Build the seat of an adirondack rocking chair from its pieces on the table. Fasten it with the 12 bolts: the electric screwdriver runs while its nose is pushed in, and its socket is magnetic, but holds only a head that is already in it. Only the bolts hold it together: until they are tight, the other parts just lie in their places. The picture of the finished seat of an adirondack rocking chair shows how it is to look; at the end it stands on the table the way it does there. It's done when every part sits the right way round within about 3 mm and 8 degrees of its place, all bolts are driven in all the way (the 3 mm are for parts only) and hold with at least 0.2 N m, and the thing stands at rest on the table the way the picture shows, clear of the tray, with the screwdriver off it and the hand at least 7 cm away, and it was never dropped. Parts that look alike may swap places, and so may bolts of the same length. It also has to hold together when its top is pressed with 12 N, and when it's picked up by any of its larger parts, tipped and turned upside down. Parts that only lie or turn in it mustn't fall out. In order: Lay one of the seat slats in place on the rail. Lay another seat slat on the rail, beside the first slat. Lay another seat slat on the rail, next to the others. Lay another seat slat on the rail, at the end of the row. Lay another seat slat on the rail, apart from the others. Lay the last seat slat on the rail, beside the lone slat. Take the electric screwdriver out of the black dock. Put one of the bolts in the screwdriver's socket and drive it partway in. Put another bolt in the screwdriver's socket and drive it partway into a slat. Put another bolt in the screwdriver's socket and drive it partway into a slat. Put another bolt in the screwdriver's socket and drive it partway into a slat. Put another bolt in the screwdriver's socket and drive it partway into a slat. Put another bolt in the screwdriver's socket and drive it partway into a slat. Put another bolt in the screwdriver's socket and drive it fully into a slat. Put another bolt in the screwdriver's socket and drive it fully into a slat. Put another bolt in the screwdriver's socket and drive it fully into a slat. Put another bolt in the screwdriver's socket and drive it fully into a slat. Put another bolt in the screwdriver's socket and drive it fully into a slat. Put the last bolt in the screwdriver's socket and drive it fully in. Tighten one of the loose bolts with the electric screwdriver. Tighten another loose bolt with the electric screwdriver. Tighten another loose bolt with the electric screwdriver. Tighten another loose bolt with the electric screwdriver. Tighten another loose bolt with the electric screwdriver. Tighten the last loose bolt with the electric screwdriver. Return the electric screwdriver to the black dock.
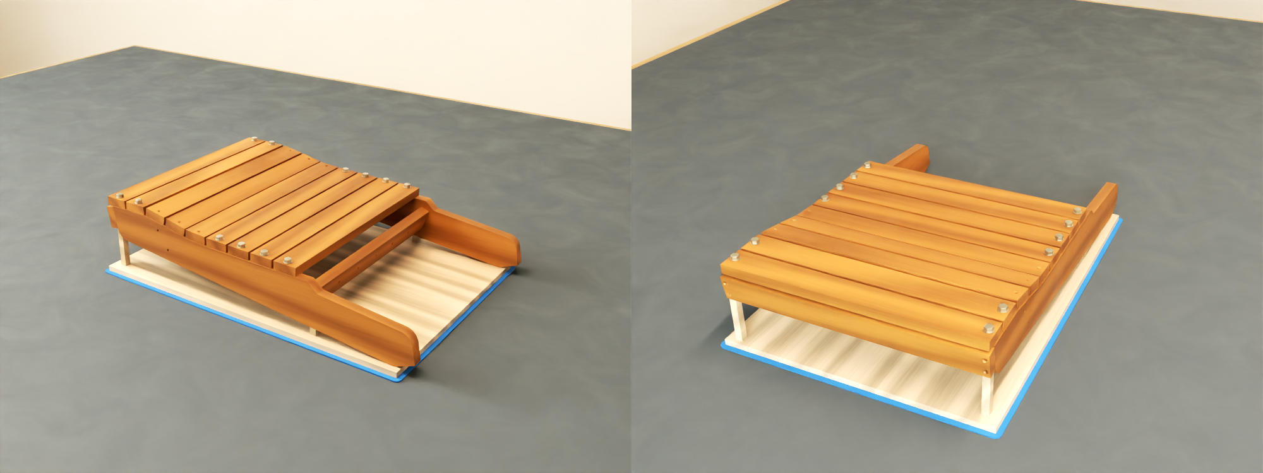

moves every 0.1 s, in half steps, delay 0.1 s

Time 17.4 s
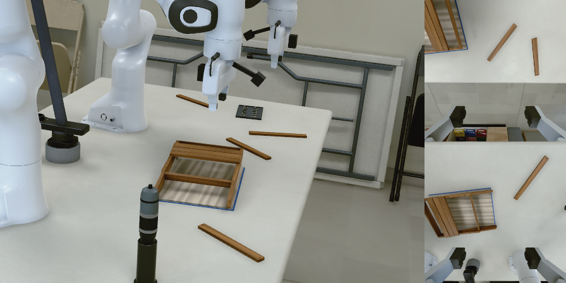C520 R512616640500600500475501403080e402521622 L557612748500600500524500597080e451522789

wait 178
L500504502500502500460
L498514508500504500500
L495528516500508500500
L493548528500514500500
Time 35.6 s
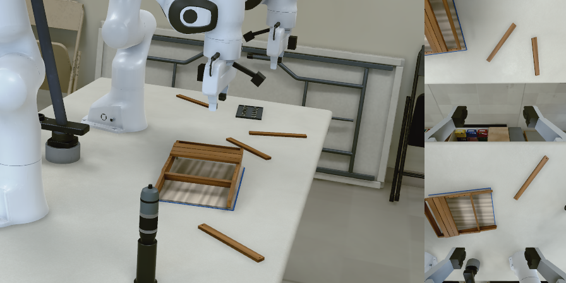C520 R512616640500600500475501403080e402521622 L556614749500600500526500597069e451522789

L494566538500520500500
L493582548500526500500
L491588553500528500500
L489592555500528500500
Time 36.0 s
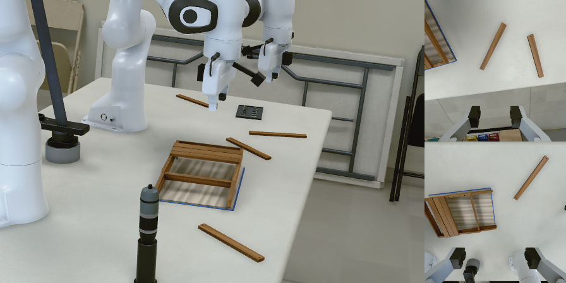C520 R512616640500600500475501403080e402521622 L555629758500600500542500591040e454522789

L489590557500528498500
L489588557500528498500
L487588557500526500500
L489590555500526500500
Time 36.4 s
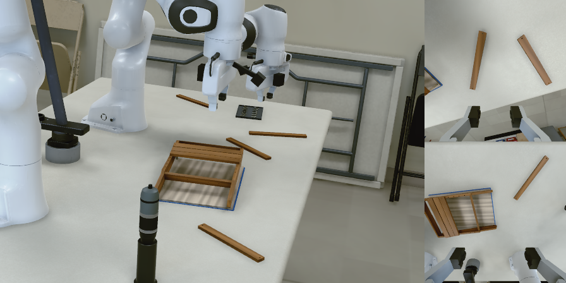C520 R512616640500600500475501403080e402521622 L553649770500600500561500579040e462524789

L489588553500526498500
L489580549500524498500
L490564541500520500500
L495544526500512500500
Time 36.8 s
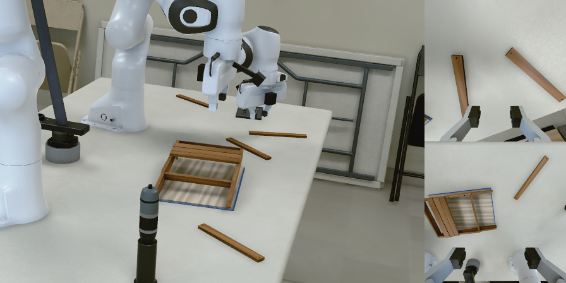C520 R512616640500600500475501403080e402521622 L550667781500600500575500566040e475529789

L497526514500506498500
L498512506
L500502502
hold
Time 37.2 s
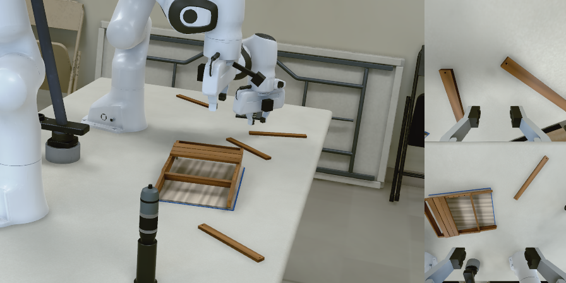C520 R512616640500600500475501403080e402521622 L550672784501600500578500562040e480532789

hold
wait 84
L496502498500500500495
L486504493
L471510483
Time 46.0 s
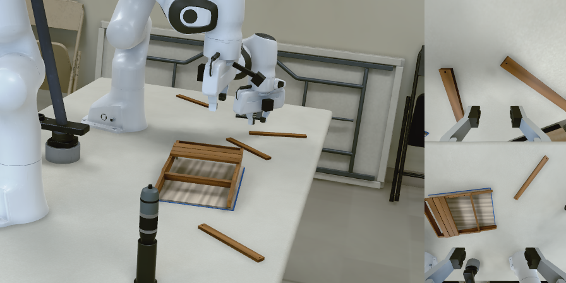C520 R512616640500600500475501403080e402521622 L550672784501600500578500563040e480532789

L451516473
L436522463
L430526462
L438530469
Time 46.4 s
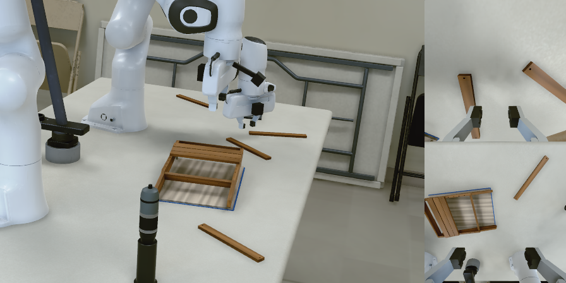C520 R512616640500600500475501403080e402521622 L540675778501600500578499563035e478531787

L457534478
L477534487500500502500
L490530495
L498522498
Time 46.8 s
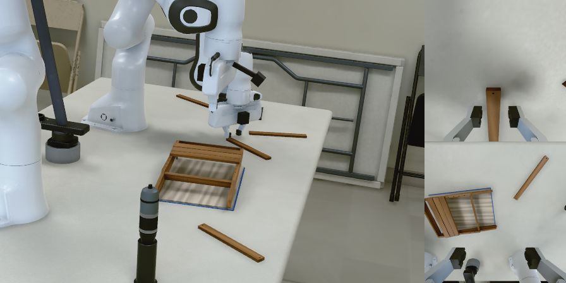C520 R512616640500600500475500403080e402521622 L530682773501600500578500563035e481533783

L500514500
L502508500
hold
hold
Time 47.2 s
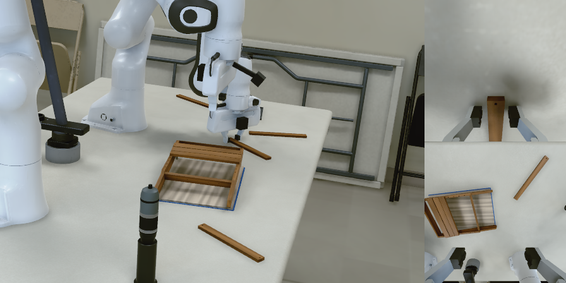C520 R512616640500600500475500403080e402521622 L530686773500600500578500563035e485536783

L500500500500500500465
hold
hold
hold
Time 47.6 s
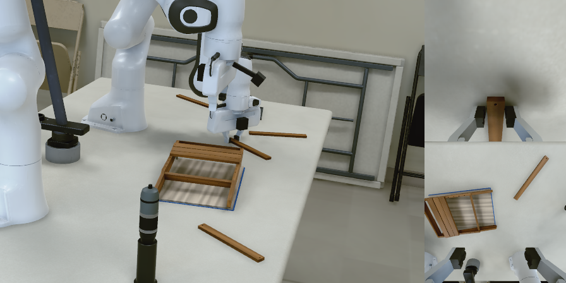C520 R512616640500600500475501403080e402521622 L530686773500600500578500563020e485536783

hold
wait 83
R500500494500500500460 L500494500
R501500482 L500482500
R502500464 L502464496500502500500
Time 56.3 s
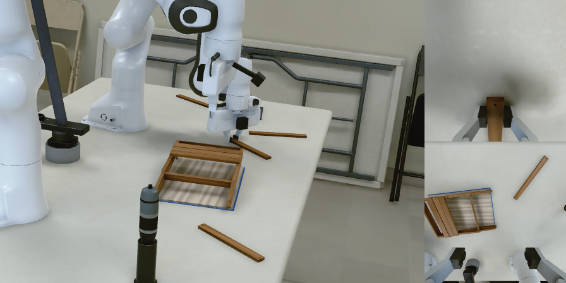C520 R512616639500600500475500403080e402521622 L530685773500600500578500563019e485535783

R505502442 L505444488500508500500
R504502420500498500500 L511428473500516500500
R503504404 L516418455500526500500
R503504398 L517414441502536500500
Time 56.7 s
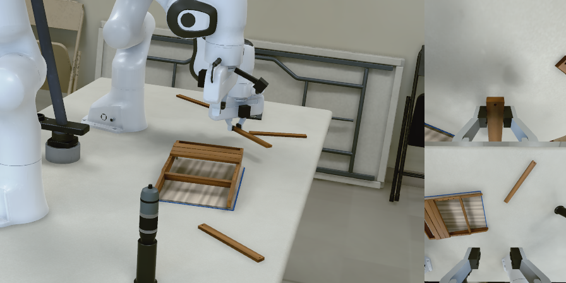C520 R513616625500600501476501403040e401521621 L531672769501600500583500556019e473529785

R500504394500500500500 L515416433502544500500
R499502396500498500500 L510430429500550502500
R497502398 L500448424500556502500
R493502398 L492468422500560500500
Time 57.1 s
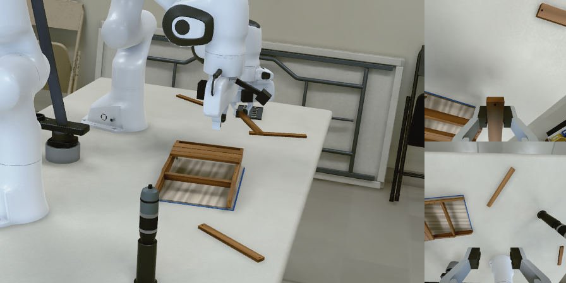C520 R513617602500600501478501403040e402521618 L534656754500600501597500524019e459524786

R487500397498500500500 L488484423500560500500
R479502399498498500500 L488496425500560500500
R473504399 L486502425500560500500
R467502400 L486502427498560502500
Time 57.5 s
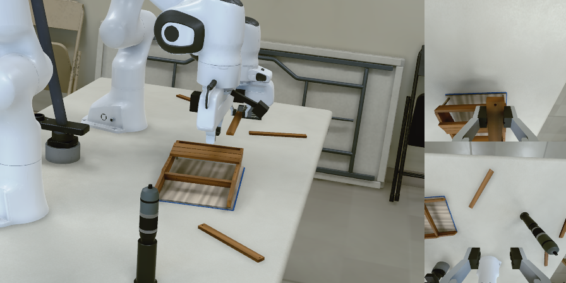C520 R509617580500600501479501402040e404521615 L531653737501600501597499477019e458524784

R461500402 L490500428498560502500
R457500404500500500500 L492500426500558500500
R453502406500498500500 L494500422500558500500
R449500411 L496500422500560500500
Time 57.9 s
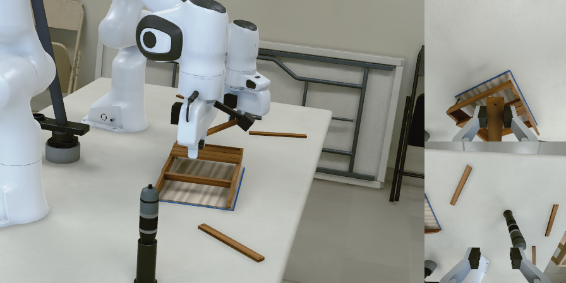C520 R500617559500600501480501402040e403522612 L529653721501600501577500436019e461525779

R445498413 L496500420498560500500
R439498413498498500500 L496500420498560500500
R432502417 L498500422500560502500
R428504422 L498502424500558502500
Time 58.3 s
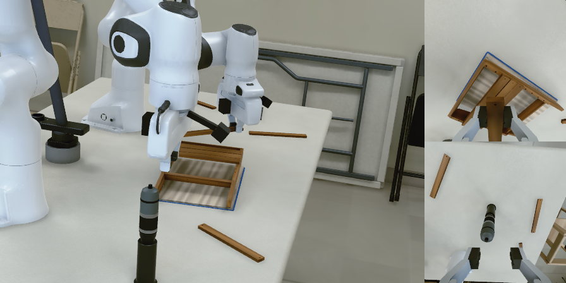C520 R488617540500600501481501402040e401522610 L528653704501600501540501408019e467528773

R426508426500500500500 L498506424498556500500
R430518426 L498508432498550500500
R436532425 L499506446500540500500
R446546427498498500500 L500504460500528500500
